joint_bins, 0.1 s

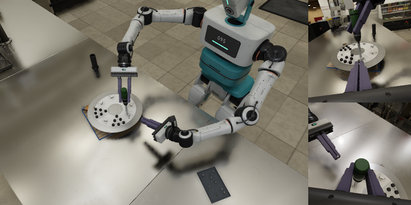R joints 91 43 -95 79 -73 43 -22, 660 -139 185, 45 55 -71, 77 -64 0, 30. L joints 58 19 -57 49 -56 57 -83, 631 -20 111, 16 -93 -33, -98 -17 0, 2. Torso joints 320. Base. Camera 1029 515 1025, -43 -49 -76, -77 64 1

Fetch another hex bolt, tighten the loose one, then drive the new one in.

128 128 128 129 128 128 128 1 128 128 128 128 128 128 128 0 128 128 128 128
